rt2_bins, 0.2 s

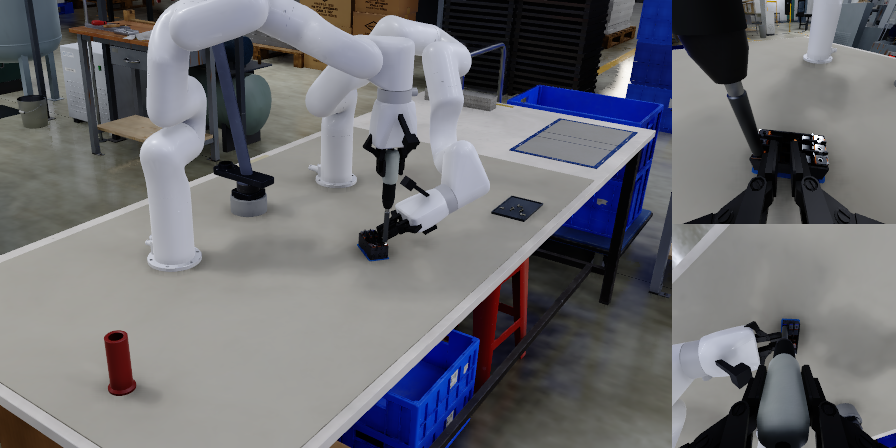R 450 -14 238, 0 0 -100, -57 -82 0, 36. L 434 22 56, -47 -82 -34, -87 50 0, 13. Camera 1234 -1352 788, -52 75 -41, 82 58 2

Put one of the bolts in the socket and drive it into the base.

0 128 128 128 128 128 128 255 128 128 128 128 128 128 218
